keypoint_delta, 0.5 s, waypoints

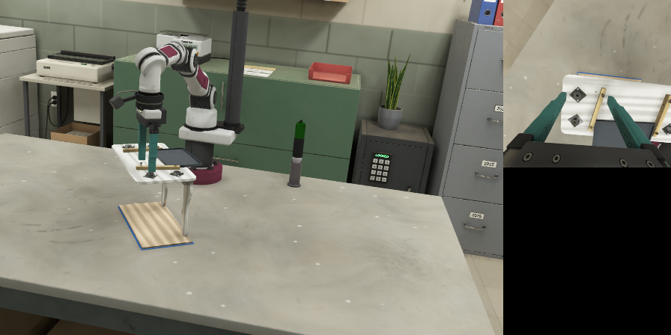R -222 445 1303, -1 100 0, -44 -1 90, 80. Camera 669, 3 32 95, 100 -9 0

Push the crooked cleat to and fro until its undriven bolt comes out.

R501518500
